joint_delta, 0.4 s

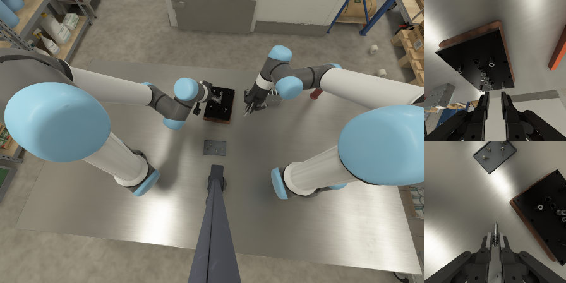R joints 16 0 127 117 76 55, 369 -134 109, -22 19 -96, 65 76 0, 11. L joints 32 5 140 180 94 7, 407 64 129, 52 -25 -82, 40 91 -2, 21. Camera -104 5 838, 36 4 -93, 10 -100 0

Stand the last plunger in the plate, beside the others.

R699541459628720532489 L350355556306416416500
